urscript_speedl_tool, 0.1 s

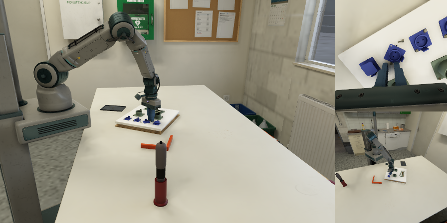R -84 522 1303, -1 100 0, -71 -1 70, 13. Base. Camera 569, 1 34 94, 100 -2 0

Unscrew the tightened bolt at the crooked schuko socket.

speedl(in_tool([-0.009, -0.017, -0.005, 0.04, 0.00, 1.89]), a=5)
rq_move(231)
set_base([0.000, 0.000, 0.00])
